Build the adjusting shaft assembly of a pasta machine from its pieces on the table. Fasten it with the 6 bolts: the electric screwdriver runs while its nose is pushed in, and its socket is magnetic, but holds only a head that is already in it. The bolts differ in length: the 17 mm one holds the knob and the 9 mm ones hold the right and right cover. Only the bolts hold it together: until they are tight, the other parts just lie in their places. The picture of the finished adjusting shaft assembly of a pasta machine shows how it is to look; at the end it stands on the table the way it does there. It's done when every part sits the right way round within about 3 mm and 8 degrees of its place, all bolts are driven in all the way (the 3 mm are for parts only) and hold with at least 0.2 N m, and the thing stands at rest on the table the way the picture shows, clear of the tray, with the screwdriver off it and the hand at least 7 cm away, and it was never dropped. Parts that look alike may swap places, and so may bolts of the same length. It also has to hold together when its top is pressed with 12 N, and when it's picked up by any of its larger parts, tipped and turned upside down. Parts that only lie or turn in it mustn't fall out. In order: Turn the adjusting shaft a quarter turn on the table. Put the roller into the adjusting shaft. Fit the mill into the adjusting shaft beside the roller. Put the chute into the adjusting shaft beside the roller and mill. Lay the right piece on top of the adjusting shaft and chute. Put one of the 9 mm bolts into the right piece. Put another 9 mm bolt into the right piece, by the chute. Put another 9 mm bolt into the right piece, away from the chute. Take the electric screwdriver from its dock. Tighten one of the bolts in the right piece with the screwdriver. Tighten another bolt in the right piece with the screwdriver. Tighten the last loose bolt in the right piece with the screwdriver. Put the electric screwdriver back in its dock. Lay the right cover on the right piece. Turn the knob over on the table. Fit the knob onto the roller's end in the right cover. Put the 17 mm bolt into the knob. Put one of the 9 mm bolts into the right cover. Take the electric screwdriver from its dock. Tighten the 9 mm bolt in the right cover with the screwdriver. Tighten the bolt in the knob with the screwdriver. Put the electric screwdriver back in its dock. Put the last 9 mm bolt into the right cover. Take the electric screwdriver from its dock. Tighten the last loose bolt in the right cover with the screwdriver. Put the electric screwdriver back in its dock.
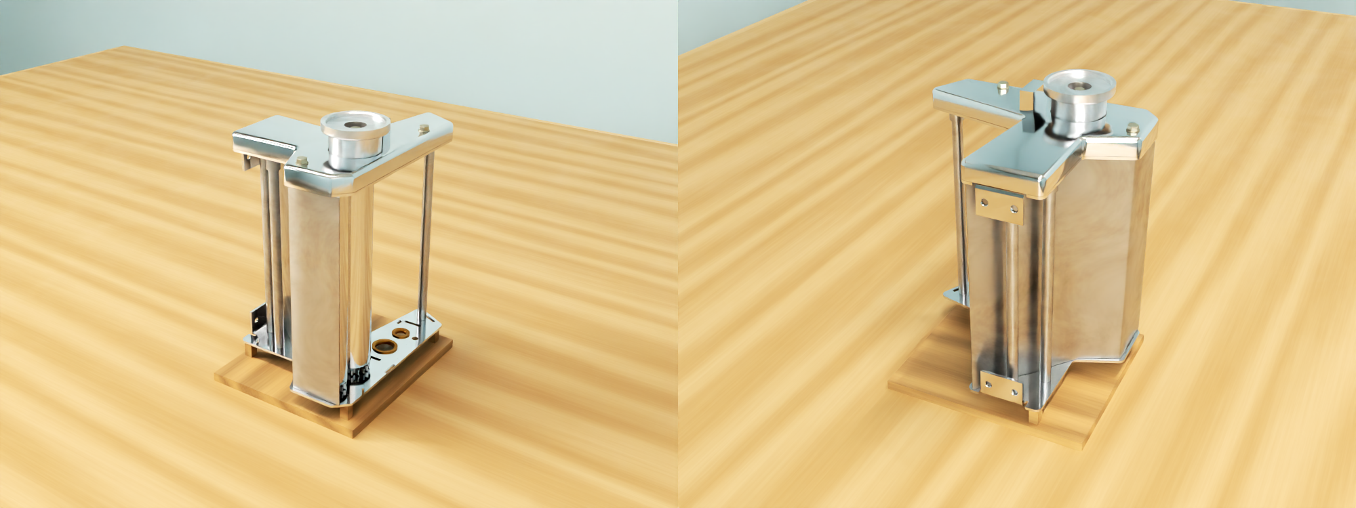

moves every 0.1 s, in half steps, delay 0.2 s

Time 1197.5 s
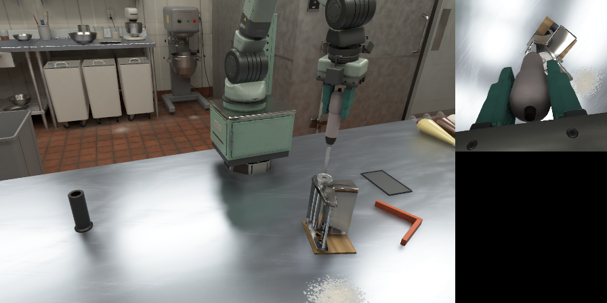C526 R568559426508599511575501434035e534463485

hold
hold
hold
hold
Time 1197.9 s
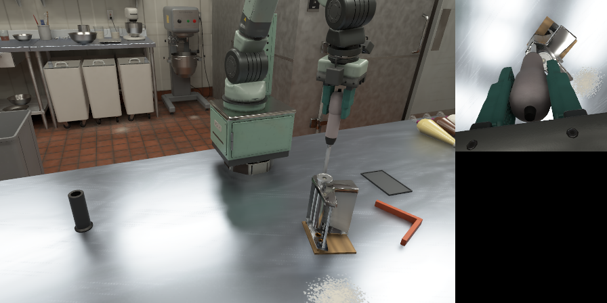C526 R568560426508599511575501434035e534463485

hold
R500508500
hold
hold
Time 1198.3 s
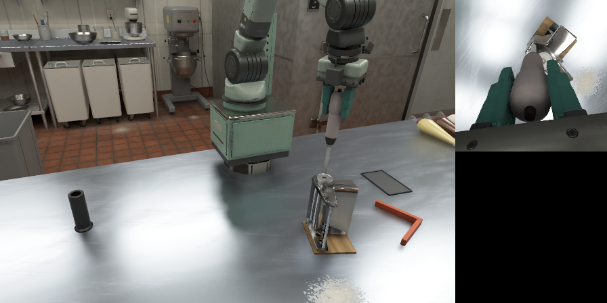C526 R568560426508599511575501434035e534463485

hold
hold
hold
hold
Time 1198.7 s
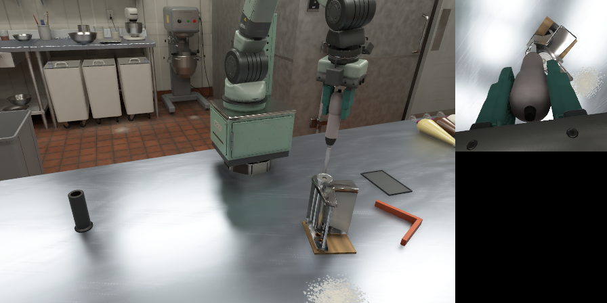C526 R568560426508599511575501434035e534463485

R500508500
hold
hold
hold
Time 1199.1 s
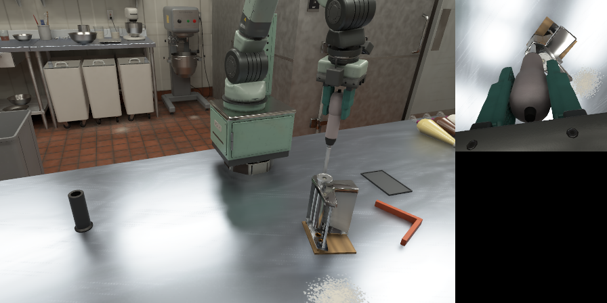C526 R568560426508599511575501434035e534463485

hold
hold
hold
hold
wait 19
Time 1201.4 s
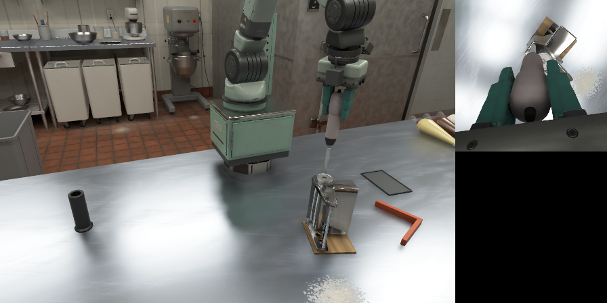C526 R568560426508599511575501434035e534463485

hold
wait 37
R498504501
R501500502
R501494502
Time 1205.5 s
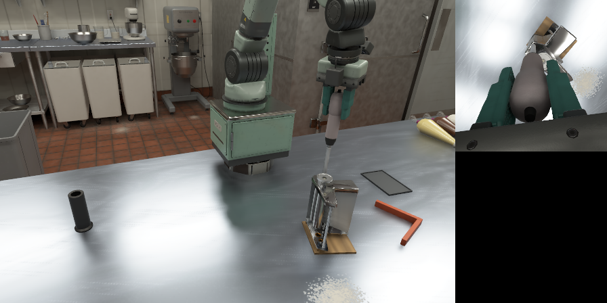C526 R568560426508599511575501434035e534463485

R501486502
R498478501
R498462501
R496456498500498500500
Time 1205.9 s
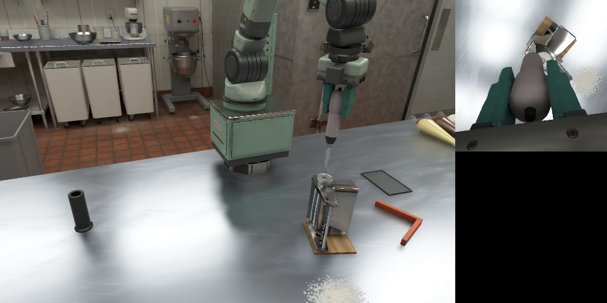C526 R568559426508599511575501434035e534463486

R485452494500496500500
R469458492500492500500
R449472486503486500500
R429488481503480500500
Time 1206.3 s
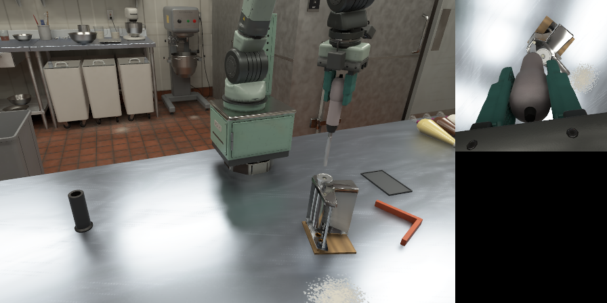C526 R567550426508599511576501435035e532461489

R414498479503478500500
R404502479503476500500
R402506483503474500500
R401510485503474500500
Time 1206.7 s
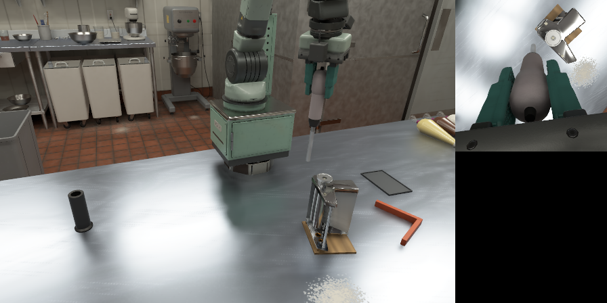C526 R552547422507599514584502446035e528461488

R403512485503474500500
R405510486503474500500
R402510489502474499500
R400510490502474499500
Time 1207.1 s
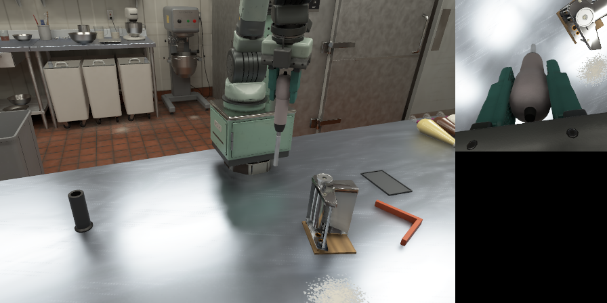C526 R532549419504598517593502463035e524462485

R396508489502474499500
R397506490502474499500
R403506493500474500500
R401506495500474500500
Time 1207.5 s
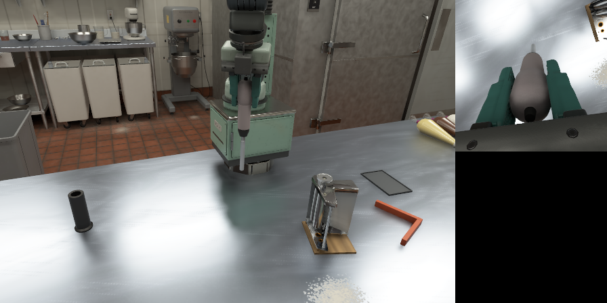C526 R510551416502598519598501482035e519464480

R400510496502474499500
R397510496502474499500
R395510497499472498500
R397508499499472498500
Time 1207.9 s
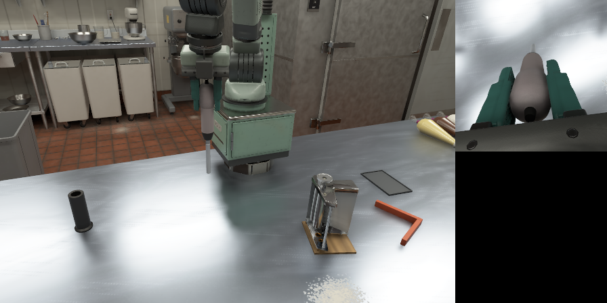C526 R488553415500598520600500501035e513466476

R396510501499474498500
R398512503499474498500
R398512503499472498500
R402510502500472500500
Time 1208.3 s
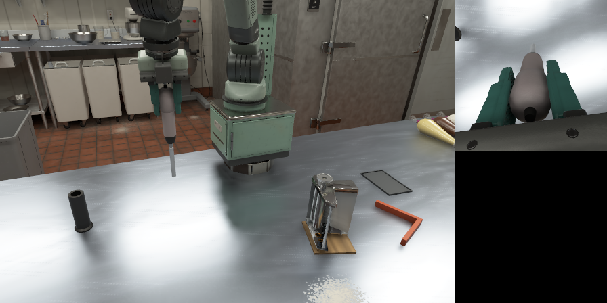C526 R466556415498598519598498521035e504470471

R402512505497472500500
R401514508497472500500
R401514510497472500500
R400514512497472500500
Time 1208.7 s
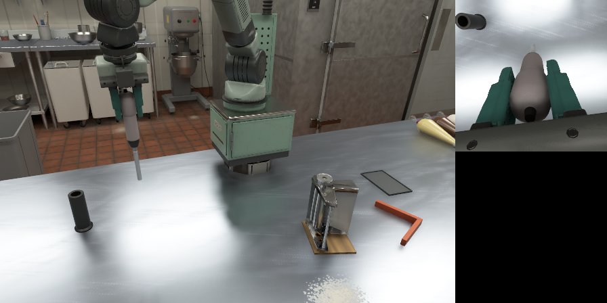C526 R444559415495598518591497541035e493475467

R401516513496472501500
R403516512496472501500
R405516512496472501500
R417518510496474501500
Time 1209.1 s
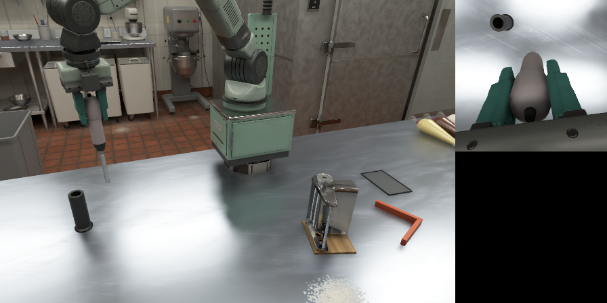C526 R423562418493599514580498559035e482481466

R438524508497480503500
R454532508498486501500
R474544506498492501500
R488552502498496501500
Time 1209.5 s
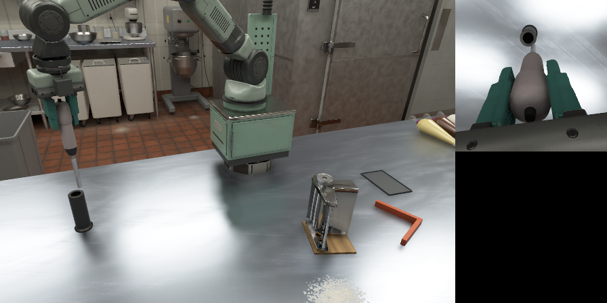C526 R405567420490599510568500573035e471488466

R497560500
R500568500
R500568500
R503564500
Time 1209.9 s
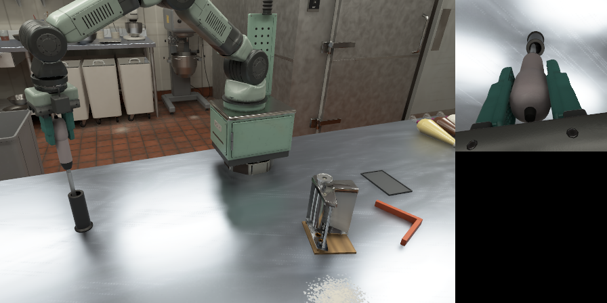C526 R401578421489599509565501576035e467492465

R501550502
R501536502
R500520500
R500508500
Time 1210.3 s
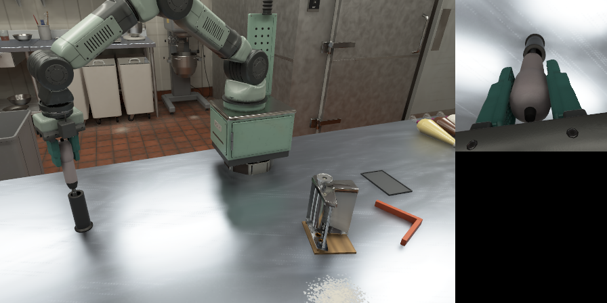C526 R402592421489599509565501576035e464497462

hold
R500498500
hold
hold
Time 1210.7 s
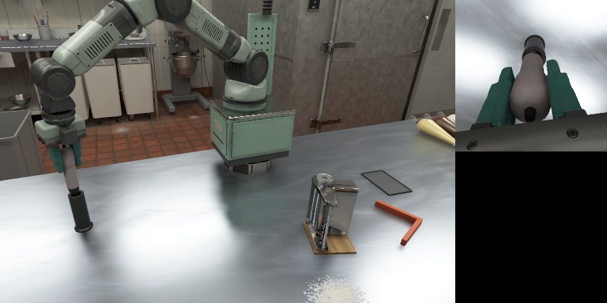C526 R402595421489599509565501576035e464498462

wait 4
R500500500
R500504500
R500506500
R500506500
R500506500
R500506500
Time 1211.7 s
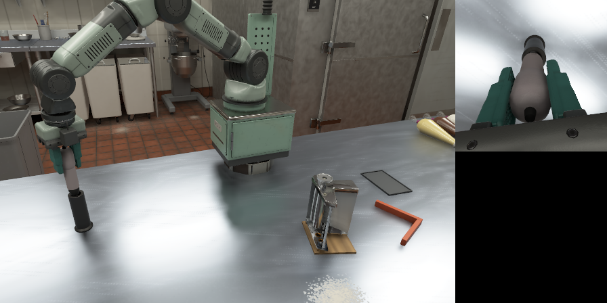C526 R402596421489599509565501576035e463499462

R500506500
R500506500
R498508501
R498508501
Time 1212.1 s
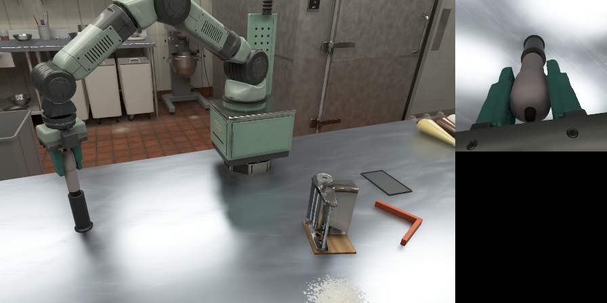C526 R402598421489599509565500576035e463500461

R500498500500500500500
hold
hold
hold
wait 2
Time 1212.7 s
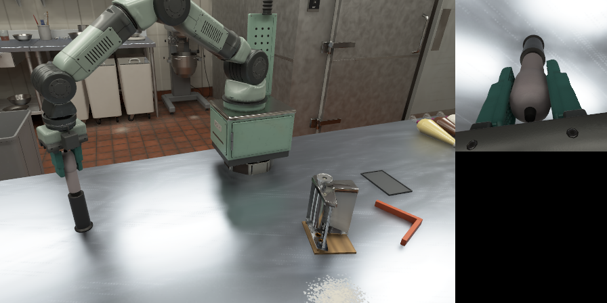C526 R402598421490599509565500576035e463500461

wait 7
R497500500500500500521
hold
hold
hold
hold
hold
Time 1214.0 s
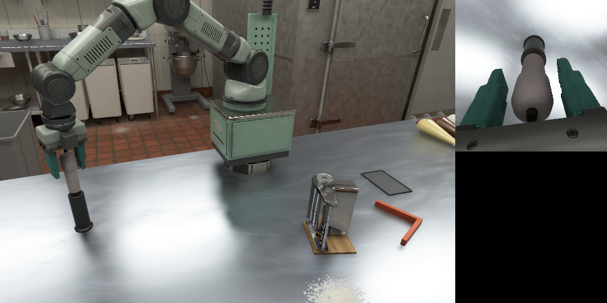C526 R402598421490599509565500576056e463500461

hold
R502496499
R503490500
R503486500
R502482499
R503472497
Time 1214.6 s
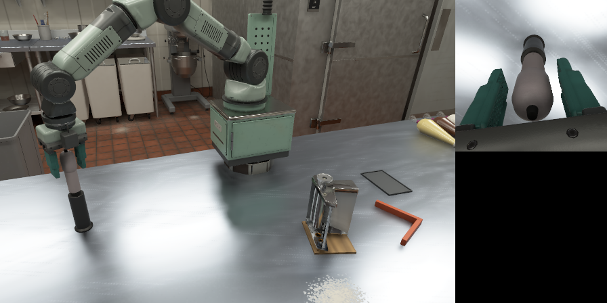C526 R402598421490599509565500576056e463499462

R505462496
R505454496
R505450496
R505452496
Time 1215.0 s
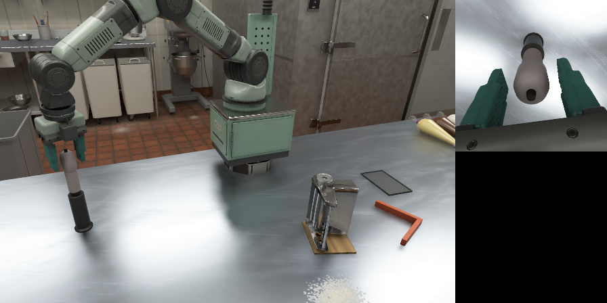C526 R403592421490599509565500576056e465497463

R505460496
R503470497
R502482499
hold
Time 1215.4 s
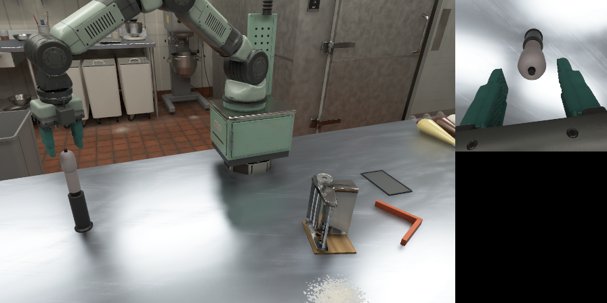C526 R404582420490599509565500576056e467493464

R500498500
hold
hold
hold
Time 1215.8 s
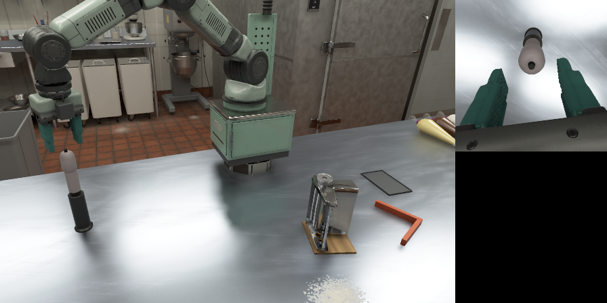C526 R404579420490599509565500576056e468492465

hold
hold
hold
hold
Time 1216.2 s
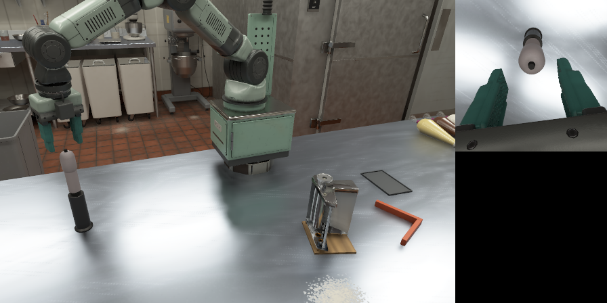C526 R404579420490599509565500576056e468492465

hold
hold
hold
hold
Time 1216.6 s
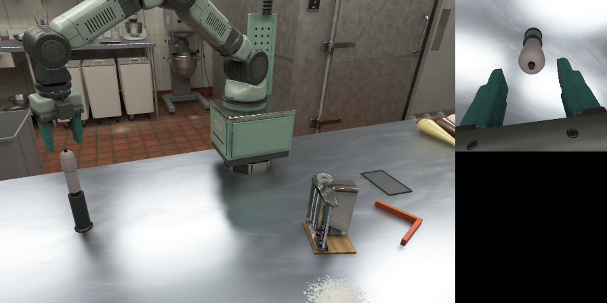C526 R404579420490599509565500576056e468492465

done
